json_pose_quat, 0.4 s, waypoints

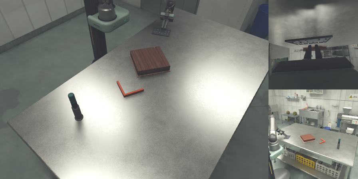R 490 212 35, 29 -80 -52, 94 34 0, 11. Base. Camera 1252 -1091 933, -42 51 -75, 77 64 0
{"arm": {"position": [0.490, 0.212, 0.035], "rotation": [0.401, 0.502, 0.713, -0.280], "gripper": 0.011}, "base": [0.000, 0.000, 0.000]}

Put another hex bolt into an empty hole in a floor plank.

{"arm": {"position": [0.501, 0.181, 0.021], "rotation": [0.451, 0.478, 0.685, -0.315]}}
